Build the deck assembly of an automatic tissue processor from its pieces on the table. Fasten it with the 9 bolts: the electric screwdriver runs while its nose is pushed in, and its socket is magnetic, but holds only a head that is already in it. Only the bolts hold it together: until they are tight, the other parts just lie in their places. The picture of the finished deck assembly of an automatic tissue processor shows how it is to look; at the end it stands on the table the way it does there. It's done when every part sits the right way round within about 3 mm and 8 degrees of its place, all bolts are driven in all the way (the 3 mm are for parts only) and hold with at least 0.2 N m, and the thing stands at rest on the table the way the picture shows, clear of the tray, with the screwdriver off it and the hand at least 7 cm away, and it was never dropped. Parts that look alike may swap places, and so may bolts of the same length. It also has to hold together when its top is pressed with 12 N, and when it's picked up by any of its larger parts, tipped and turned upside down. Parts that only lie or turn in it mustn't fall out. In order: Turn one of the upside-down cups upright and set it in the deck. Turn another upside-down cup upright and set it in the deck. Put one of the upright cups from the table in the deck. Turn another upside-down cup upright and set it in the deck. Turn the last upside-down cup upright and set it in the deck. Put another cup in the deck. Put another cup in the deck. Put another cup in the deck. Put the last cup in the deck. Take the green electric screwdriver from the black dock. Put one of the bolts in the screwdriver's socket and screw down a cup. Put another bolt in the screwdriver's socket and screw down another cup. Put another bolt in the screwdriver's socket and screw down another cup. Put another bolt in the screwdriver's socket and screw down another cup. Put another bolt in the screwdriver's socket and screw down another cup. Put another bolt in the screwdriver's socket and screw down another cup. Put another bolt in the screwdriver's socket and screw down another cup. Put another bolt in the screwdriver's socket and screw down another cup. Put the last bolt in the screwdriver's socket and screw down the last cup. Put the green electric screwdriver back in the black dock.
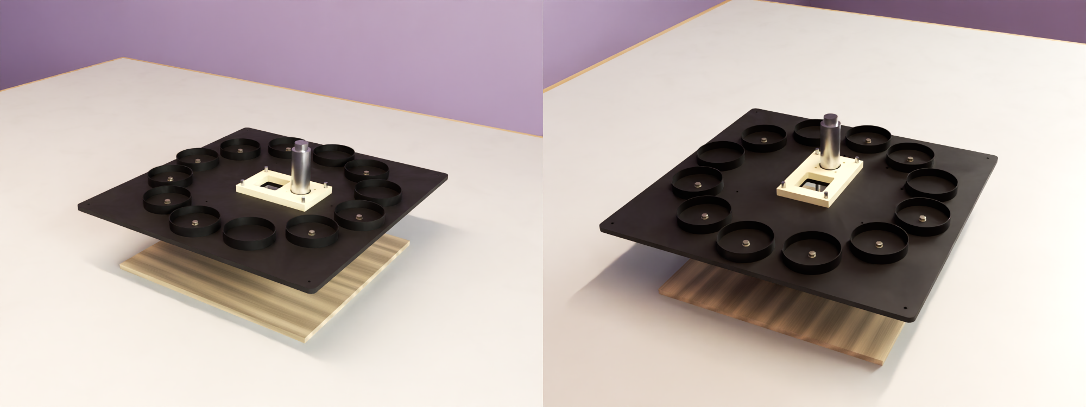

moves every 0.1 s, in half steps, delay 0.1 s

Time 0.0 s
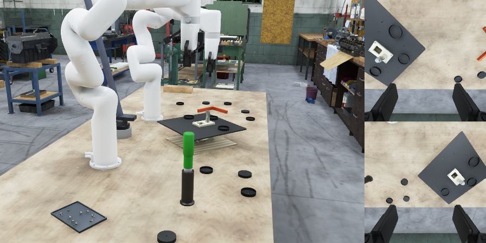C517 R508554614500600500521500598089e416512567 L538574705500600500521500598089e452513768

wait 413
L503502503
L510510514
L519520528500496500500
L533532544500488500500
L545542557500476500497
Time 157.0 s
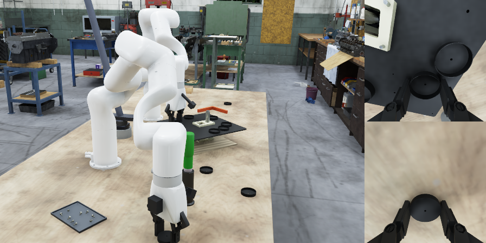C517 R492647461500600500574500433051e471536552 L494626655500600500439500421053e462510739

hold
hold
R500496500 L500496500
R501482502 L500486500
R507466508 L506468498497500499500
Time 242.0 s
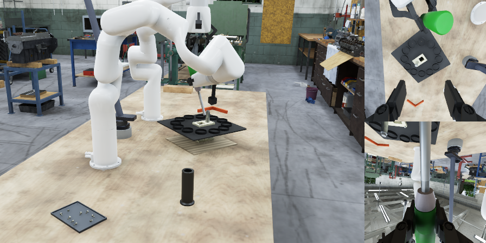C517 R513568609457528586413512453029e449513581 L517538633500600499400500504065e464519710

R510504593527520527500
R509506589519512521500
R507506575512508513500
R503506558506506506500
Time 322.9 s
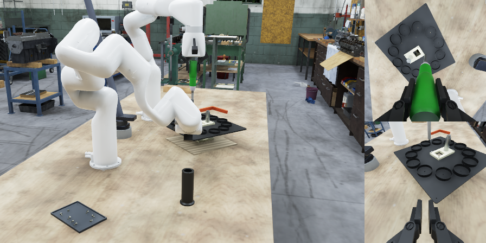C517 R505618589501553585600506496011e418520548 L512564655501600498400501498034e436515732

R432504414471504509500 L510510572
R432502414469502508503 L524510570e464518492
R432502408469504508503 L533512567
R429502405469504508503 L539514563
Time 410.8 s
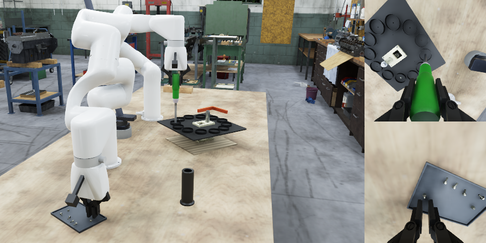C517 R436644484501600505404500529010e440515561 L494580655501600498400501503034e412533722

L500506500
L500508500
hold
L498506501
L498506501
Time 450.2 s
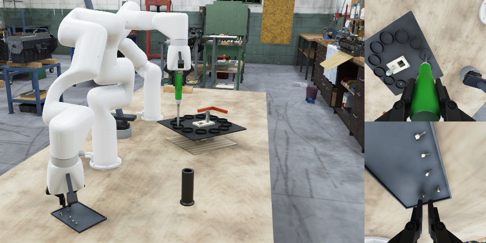C517 R413643497488597523412500453009e434514561 L497577640501600498400500490034e422528715

L501506502
L500504500
L500504500
L500502500
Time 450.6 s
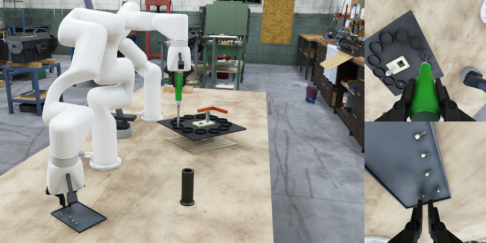C517 R413643497488597523412500453009e434514561 L497579640501600498400500490034e422528715

L500502500
hold
L500500500
L500500500
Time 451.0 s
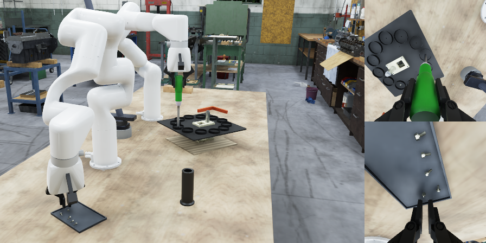C517 R413643497488597523412500453009e434514561 L497579640501600498400501490034e422528715

L500502500
hold
L500502500
hold
L500502500
hold
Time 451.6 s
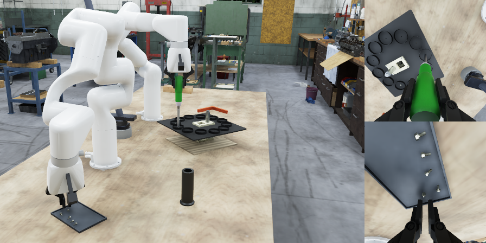C517 R413643497488597523412500453009e434514561 L498580640501600498400500490034e422528715

hold
hold
L500500500
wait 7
Le527466533
hold
hold
L497502499
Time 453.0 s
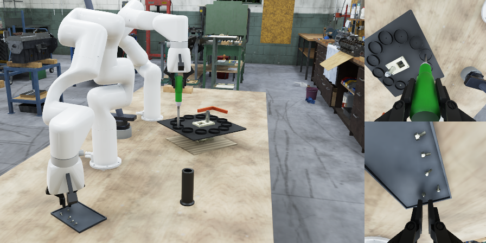C517 R413643497488597523412500453009e434514561 L498580640500600498400500490034e425524719

L498506501
hold
L499508503
hold
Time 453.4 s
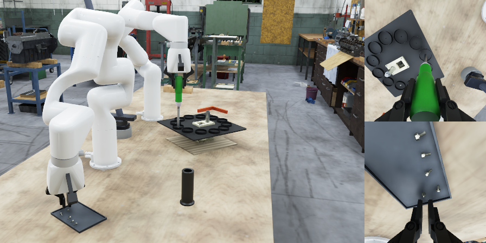C517 R413643497488597523412500453009e434514561 L497580640501600498400501490034e425524719

L498508501
L498508501
hold
hold
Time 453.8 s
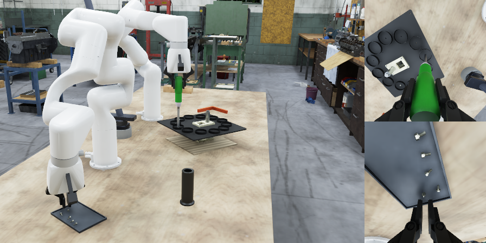C517 R413643497488597523412500453009e434514561 L497580640501600498400501490034e425524719

hold
hold
hold
hold
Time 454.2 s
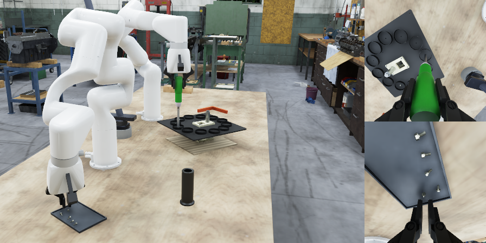C517 R413643497488597523412500453009e434514561 L497580640501600498400501490034e425524719

L499508503e505492509
hold
L499508503
hold
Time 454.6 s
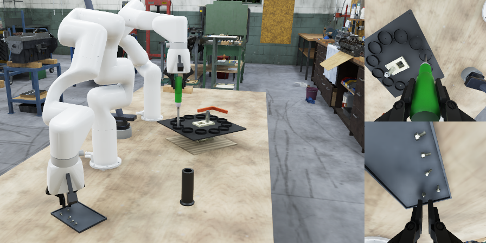C517 R413643497488597523412500453009e434514561 L497581640501600498400501490034e425523721

L498508501
L498510501
hold
hold
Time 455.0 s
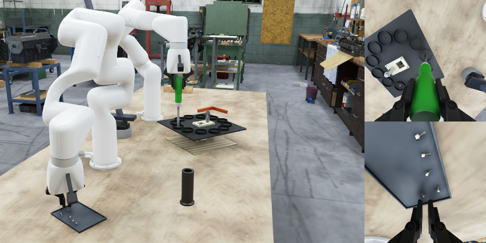C517 R413643497488597523412500453009e434514561 L497581640501600498400501490034e425523721

hold
hold
R502502499
hold
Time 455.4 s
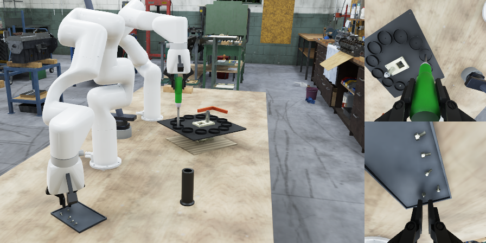C517 R413643497488597523412500453009e434514561 L497581640501600498400501490034e425523721

R502506499 L498510501
R502506499
R503508501
R500508500
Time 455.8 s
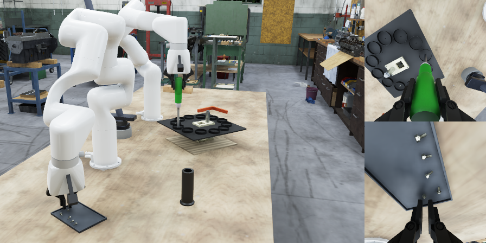C517 R413644497488597523412500453009e435514560 L497581640501600498400501490034e425523720

R501508502
R500508500
hold
R500500500 L499510503
